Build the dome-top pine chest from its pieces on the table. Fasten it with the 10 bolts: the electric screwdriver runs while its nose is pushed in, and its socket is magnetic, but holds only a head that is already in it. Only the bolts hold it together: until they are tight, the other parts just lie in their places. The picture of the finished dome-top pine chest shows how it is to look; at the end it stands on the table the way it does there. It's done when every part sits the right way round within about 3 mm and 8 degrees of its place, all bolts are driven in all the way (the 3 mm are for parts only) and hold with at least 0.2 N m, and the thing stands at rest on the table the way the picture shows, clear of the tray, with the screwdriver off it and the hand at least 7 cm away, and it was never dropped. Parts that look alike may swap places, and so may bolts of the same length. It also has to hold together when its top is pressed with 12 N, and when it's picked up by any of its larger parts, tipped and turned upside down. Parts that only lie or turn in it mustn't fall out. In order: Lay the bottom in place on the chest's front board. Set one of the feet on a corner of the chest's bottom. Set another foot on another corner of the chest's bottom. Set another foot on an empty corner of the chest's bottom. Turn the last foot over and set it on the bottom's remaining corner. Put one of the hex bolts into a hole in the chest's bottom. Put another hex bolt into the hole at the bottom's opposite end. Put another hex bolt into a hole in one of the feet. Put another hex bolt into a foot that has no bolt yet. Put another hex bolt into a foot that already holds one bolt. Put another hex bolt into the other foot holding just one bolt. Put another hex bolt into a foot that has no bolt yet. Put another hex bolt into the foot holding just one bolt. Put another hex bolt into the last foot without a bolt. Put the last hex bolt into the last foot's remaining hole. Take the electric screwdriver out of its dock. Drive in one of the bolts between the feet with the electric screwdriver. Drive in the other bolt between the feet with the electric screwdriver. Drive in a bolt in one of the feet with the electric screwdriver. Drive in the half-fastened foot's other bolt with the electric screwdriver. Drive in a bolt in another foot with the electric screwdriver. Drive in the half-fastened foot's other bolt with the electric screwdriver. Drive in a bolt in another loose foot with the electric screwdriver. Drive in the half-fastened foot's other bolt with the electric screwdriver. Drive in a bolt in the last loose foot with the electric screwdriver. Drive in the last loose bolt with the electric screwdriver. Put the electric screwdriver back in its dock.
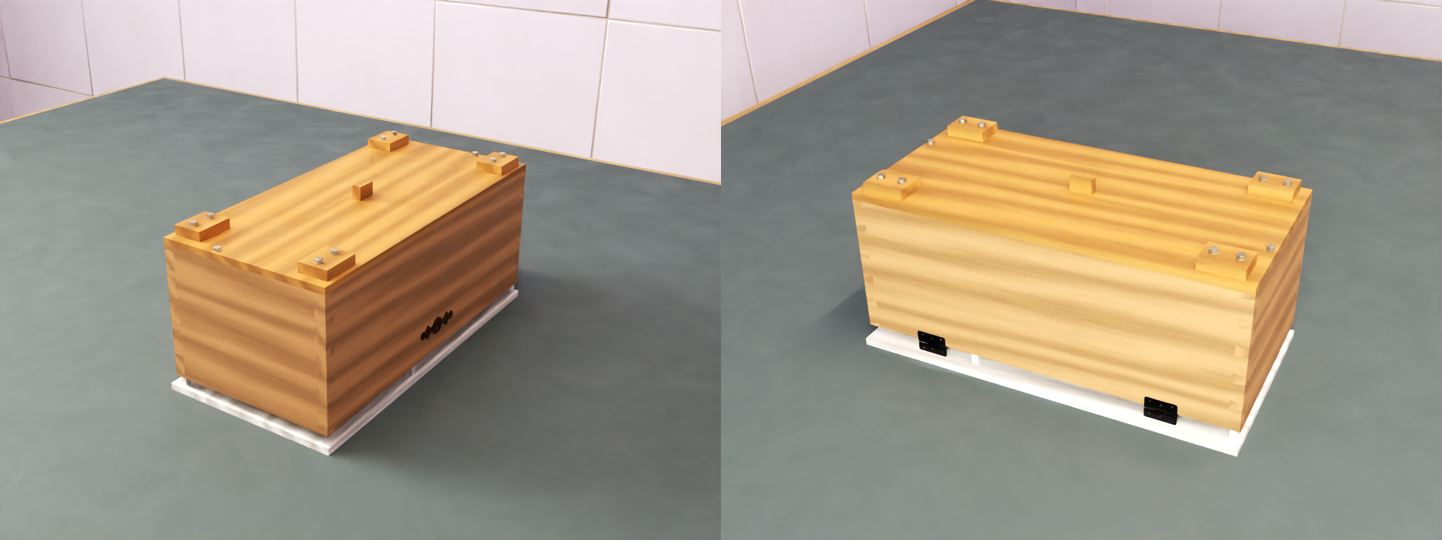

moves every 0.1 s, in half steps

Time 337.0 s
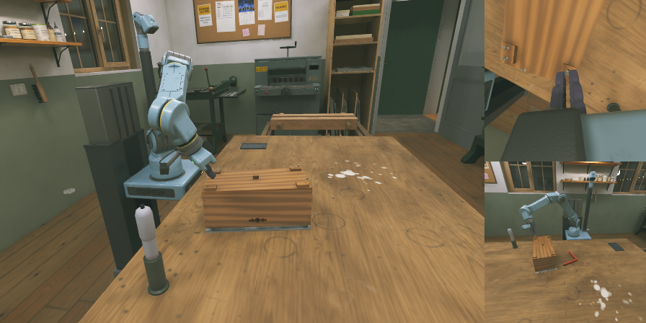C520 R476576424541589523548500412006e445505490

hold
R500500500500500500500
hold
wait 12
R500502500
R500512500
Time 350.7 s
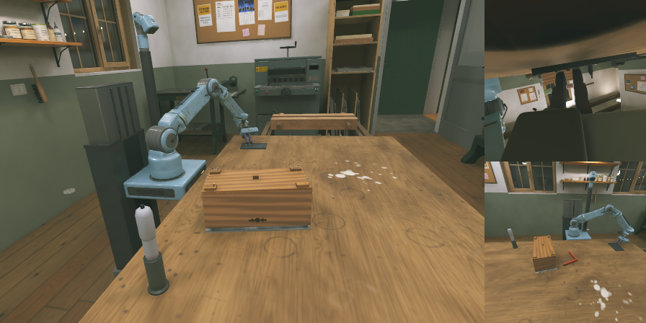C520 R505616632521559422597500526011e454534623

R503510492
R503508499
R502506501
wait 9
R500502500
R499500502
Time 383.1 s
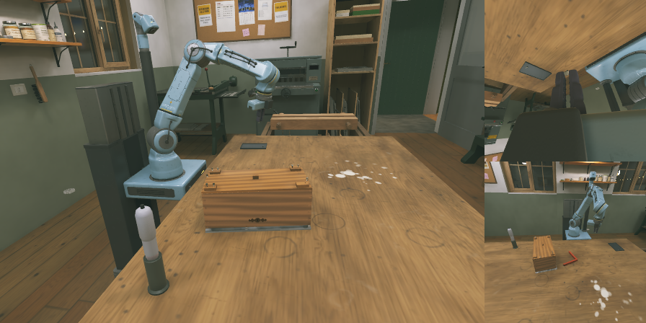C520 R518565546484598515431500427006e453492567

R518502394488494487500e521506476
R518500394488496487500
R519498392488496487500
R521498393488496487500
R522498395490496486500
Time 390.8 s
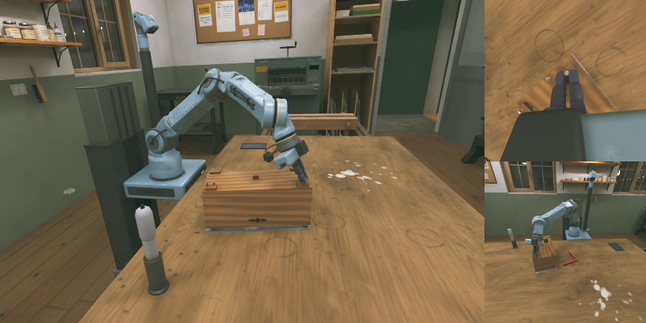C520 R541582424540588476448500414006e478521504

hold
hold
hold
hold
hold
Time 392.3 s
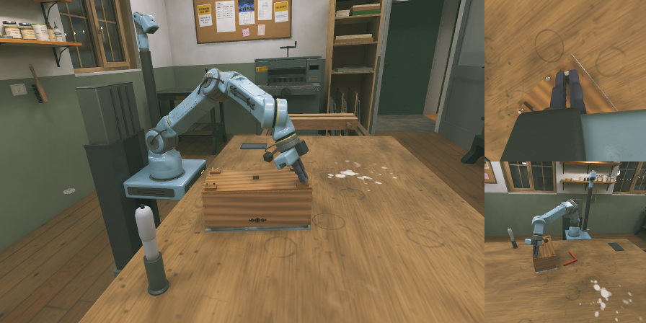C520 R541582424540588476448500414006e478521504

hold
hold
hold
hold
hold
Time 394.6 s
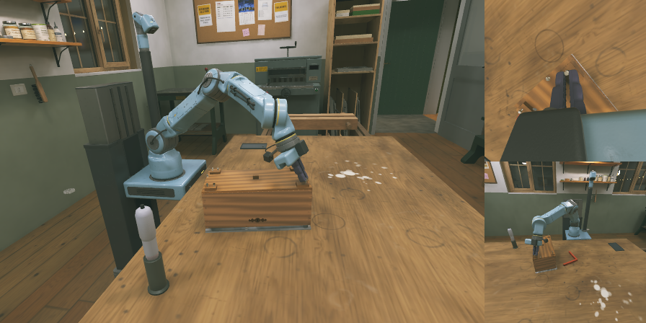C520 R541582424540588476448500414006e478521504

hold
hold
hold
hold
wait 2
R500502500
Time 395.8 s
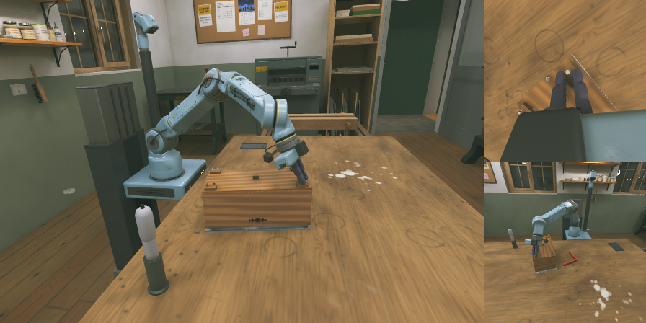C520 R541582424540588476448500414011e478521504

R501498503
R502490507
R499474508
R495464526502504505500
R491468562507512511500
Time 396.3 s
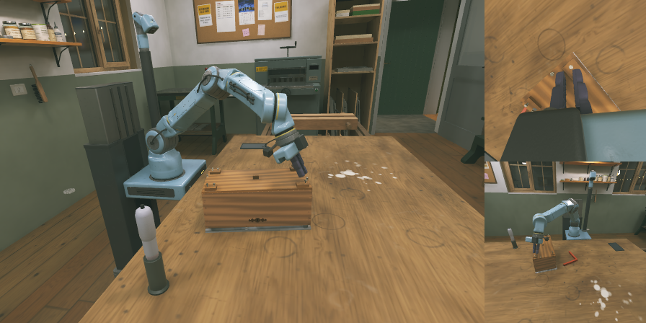C520 R541578426539589476448500415011e477519507

R490474594511516517500
R489480604513518517500
R488486602513518517500e507478577
R489486602513518517500
R491488603515518518500
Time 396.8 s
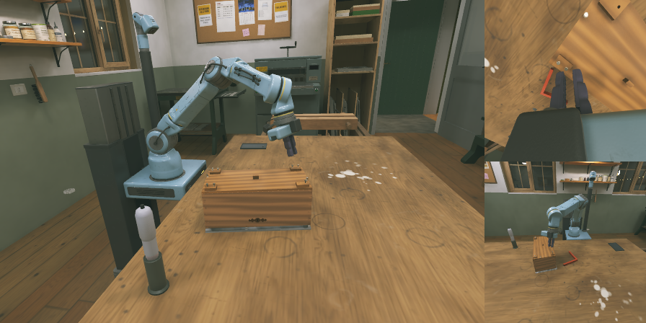C520 R538572454521596481434500425011e478511528

R491490603516516516500
R491494603516516516500
R493500606516516514500
R492502607514516514500e495490562
R491500605514516514500
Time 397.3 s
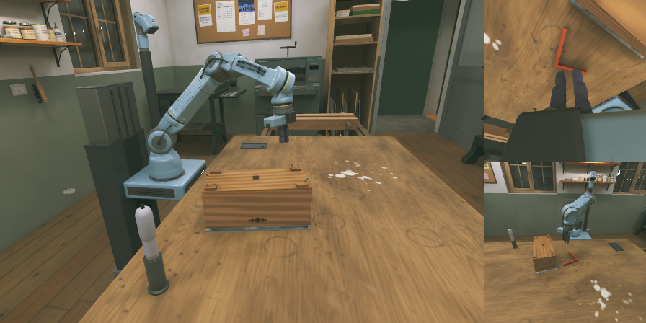C520 R535570482506600493423500436011e476507544

R491500605517516512500
R489502604517516512500
R489500609515514512500
R491498611516514510500e483490549
R488496612518516510500
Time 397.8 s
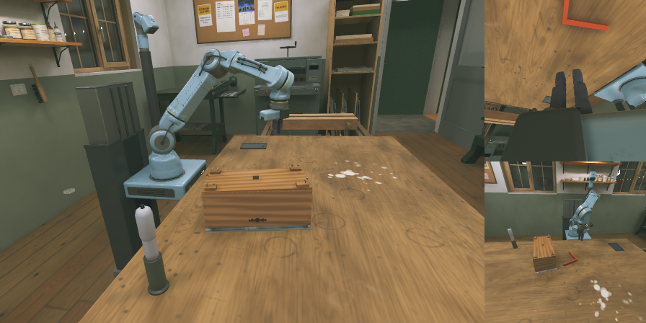C520 R533570508497600505416500446011e472503558

R489500611518516510500
R491504609518516510500
R493506610520516509500
R491514609520516509500e486500540
R491524605521518507500
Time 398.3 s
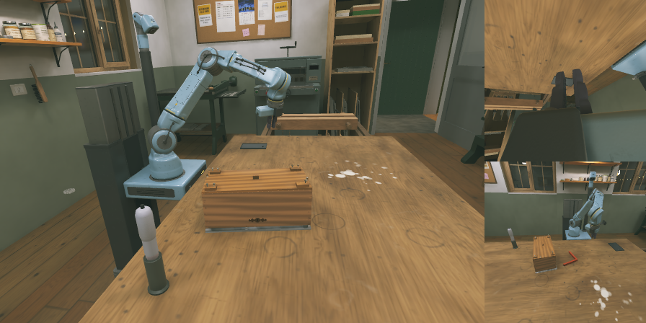C520 R530571541490596524408500462011e466501568

R493536604523520508500
R497542594525520509500
R500548591527520507500e510520533
R501550587526522505500
R497550588526522505500
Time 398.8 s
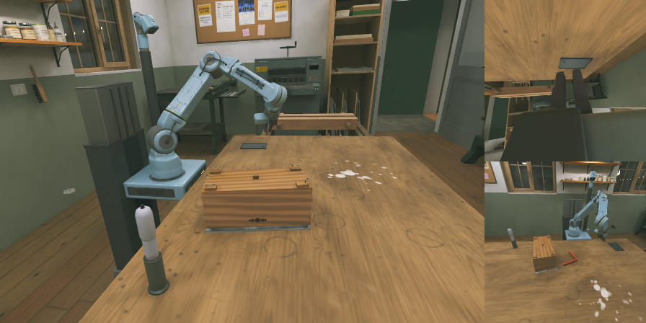C520 R529583568491588547402500481011e467505578

R492548584527520503500
R494548585525520500500
R496548590525522500500e504524542
R497550592525522500500
R496554590526522499500
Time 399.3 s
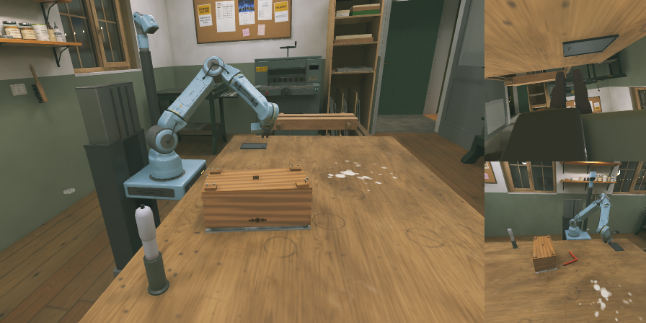C520 R527597592501573568400500501011e468511588

R494554585526520499500
R494548578524518498500e504536544
R495544562518516498500
R498536537510510497500
R499524515505504498500
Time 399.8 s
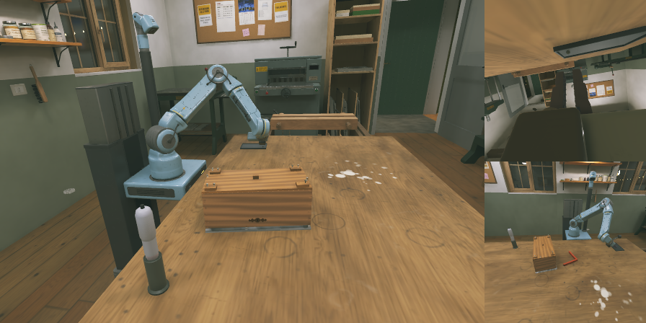C520 R526609610513560579401500516011e469520598

R499512504
hold
hold
hold
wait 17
R501506509500502500500
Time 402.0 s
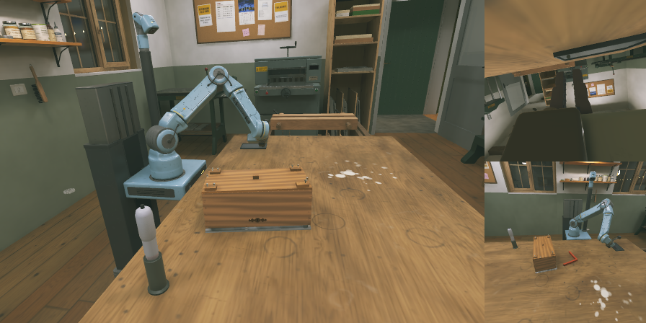C520 R526611611514559580401500517011e470521599

R504514525500506500500
R505520534500508500500
R505520534500506500500
R505514527500504500500
R502510518
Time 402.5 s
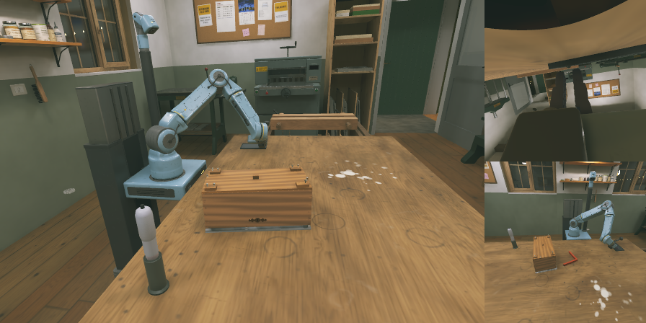C520 R527615618518559579402500522011e469525605

R498506506
R495502502
R493500502
R493498502
R495494496
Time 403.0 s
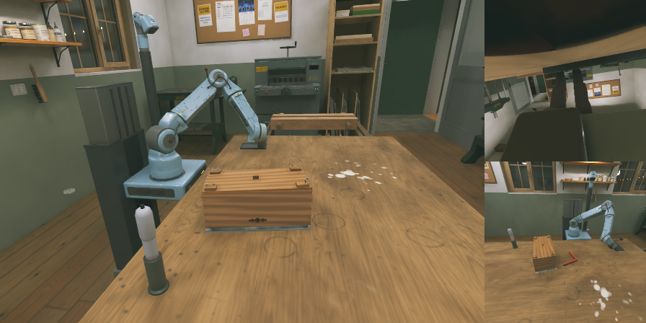C520 R526616620518559579402500522011e468525605

R498488489
R497484478
R494482470e501486485
R494486470
R493492476
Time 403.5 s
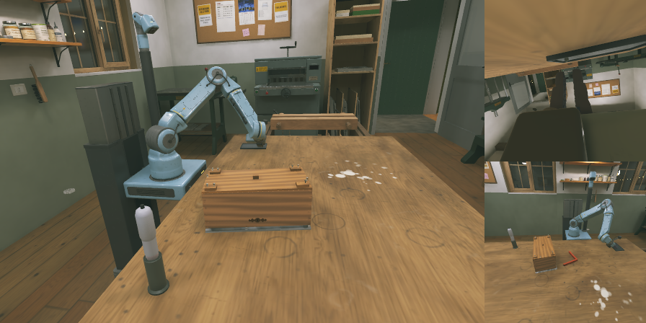C520 R524612614518559579402500522011e468522602

R495496483
hold
hold
hold
hold
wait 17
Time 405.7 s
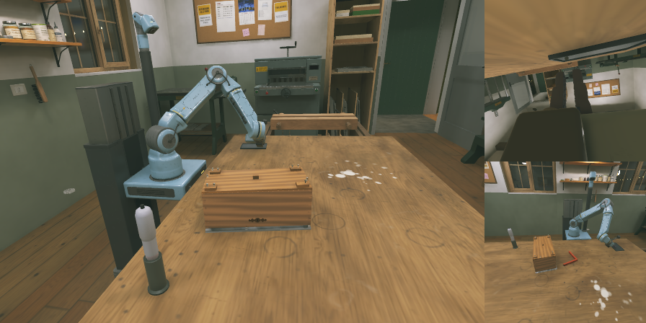C520 R524611612518559579402500522011e468521601

R502502507500504500500
R508508520500512500500
R511514529500518500500
R510518531500518500500
R507518528500514500500
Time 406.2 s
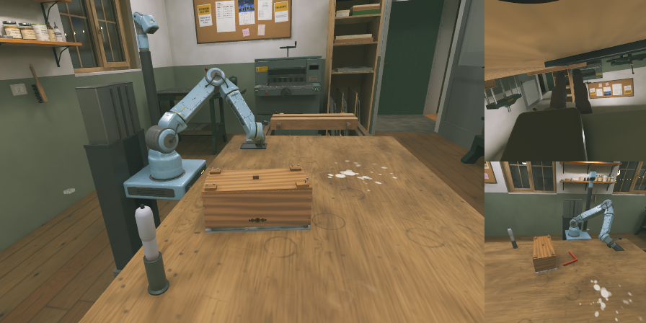C520 R526614618527559576406500534011e465524607

R505514517
R504512508
R501510503
R500506500
hold
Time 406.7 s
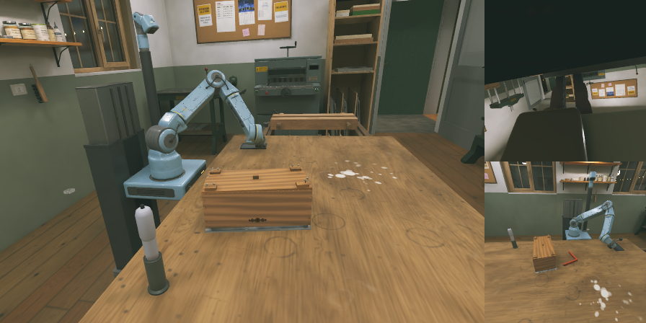C520 R526617619528559576406500535011e465526609

R500502500
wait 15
R500502500500500500494
R500502500500500500494
R500502500500500500494
hold
hold
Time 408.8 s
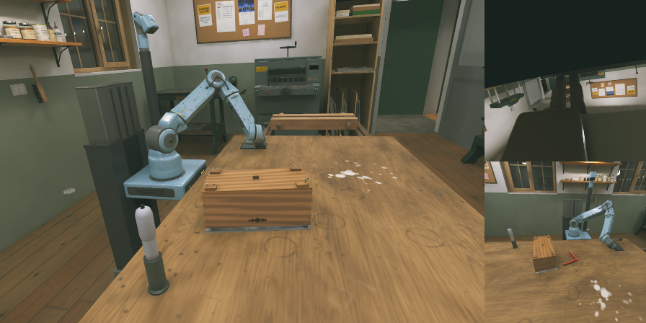C520 R526617619528559576406500535006e465526609

hold
R502500501
R500486494497500501500
R498468487496496501500e487476489
R498450463490486503500
R498444438483476505500
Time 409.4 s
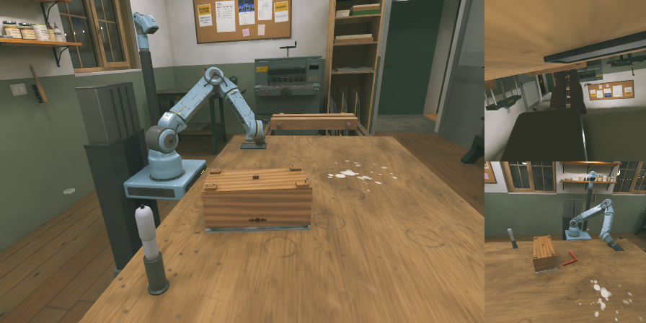C520 R526611616524562575405500531006e463521606

R499438419479470505500
R496438414475468506500e501454443
R500438411475468504500
R501442413476468502500
R502444410474466501500
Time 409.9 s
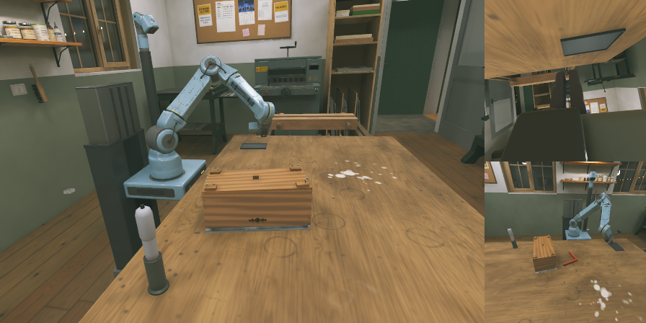C520 R526594593502577563400500502006e464509590

R500444409475466500500
R501446407475466498500e498478457
R500448409476468496500
R501446411474468495500
R501438411475468493500
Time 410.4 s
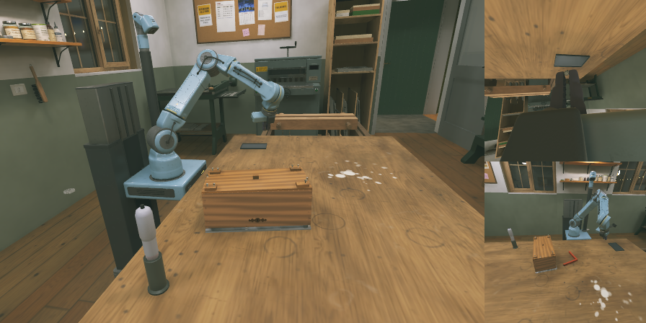C520 R526579568488590542404500471006e463502577

R503442412477468492500
R505448408478468490500
R507462403480470491500e501490468
R505476396480472491500
R505488396482474490500
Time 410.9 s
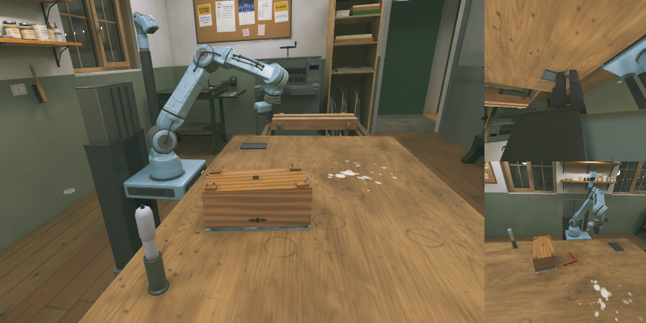C520 R527567542487597519417500445006e462498567

R505492396485476488500
R506494392487476489500
R507496388487476489500e516504461
R509496391488478487500
R509496395488478487500
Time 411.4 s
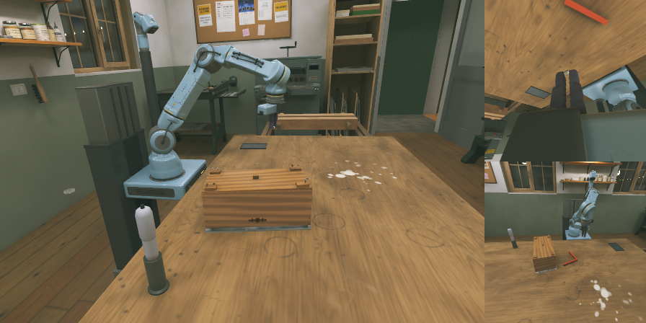C520 R529565513495600505431500427006e466498556

R509498391488476487500
R511500391488476485500
R510502393489478483500
R507504394491478484500e512512447
R506504392491478484500
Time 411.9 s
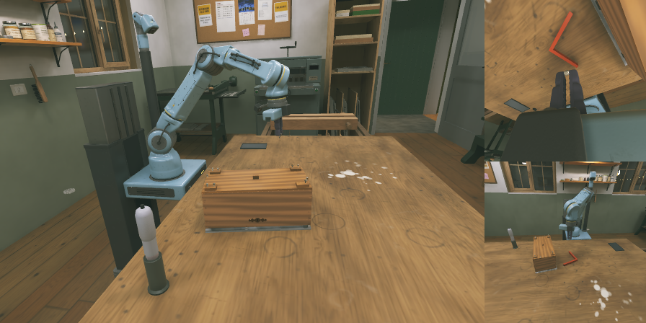C520 R532565483509600495449500414006e469500541

R506506392491478484500
R503506395491476482500
R503508395491476482500
R505508400494476481500
R507514401495474479500
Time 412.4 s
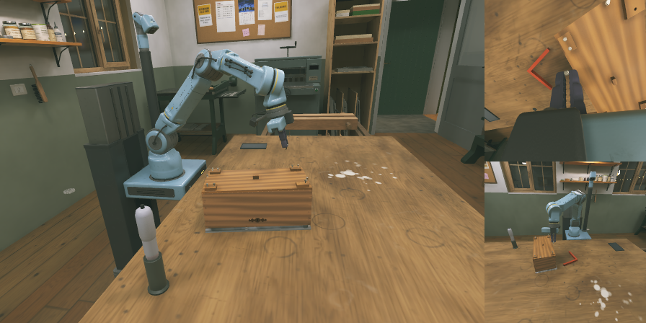C520 R533567454525596492470500404006e470505521

R508514399495474479500e498534416
R509512397497474480500
R510514404498476480500
R510516412498478480500
R510520442499484485500
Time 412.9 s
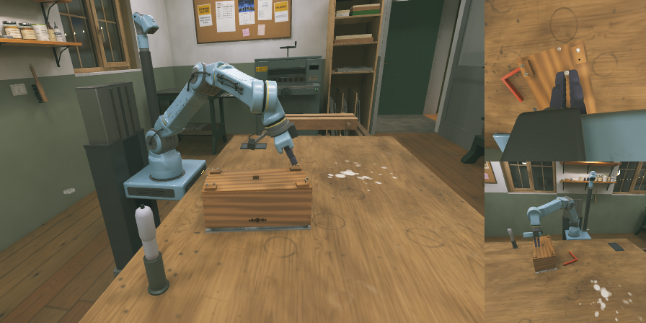C520 R535570430542591497492500400006e468517497

R507526468499492491500
R505518491
hold
hold
hold
R500502500
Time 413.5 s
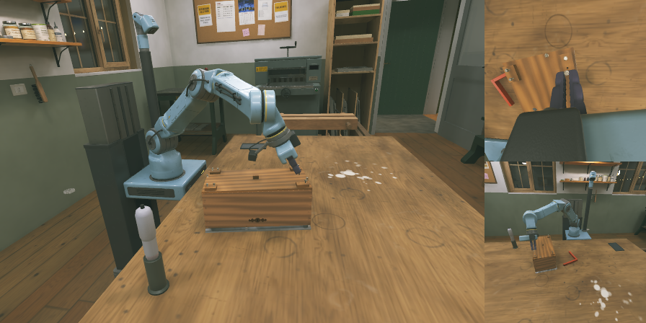C520 R536574424547588498497499400006e468520492

hold
R500500500
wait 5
R500506500
R501520503
R501530503
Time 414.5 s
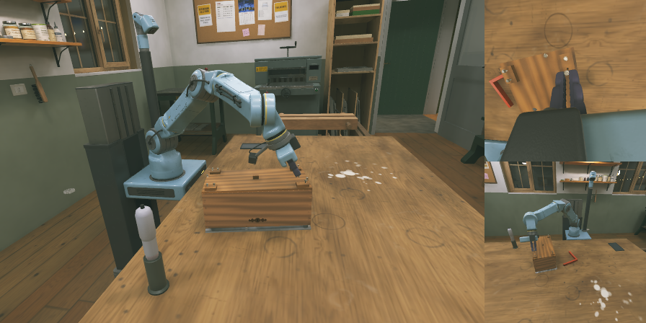C520 R536576424547588498497500400006e468520492

R501526503
R499518502
R500514500
R503510499
hold
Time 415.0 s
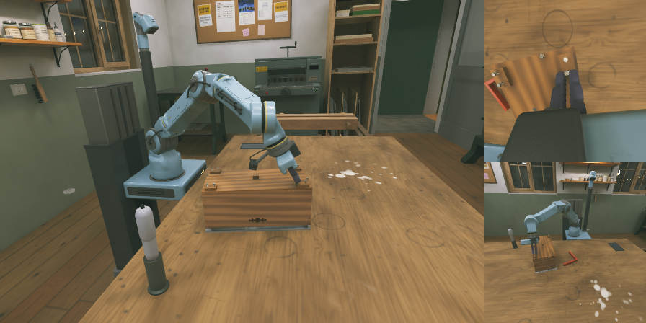C520 R536582424547588498497500400006e469521492

hold
hold
hold
hold
hold
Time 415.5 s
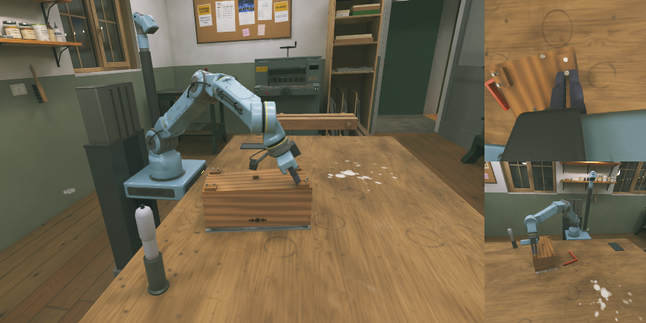C520 R536582424547588498497500400006e469521492

hold
hold
hold
hold
hold
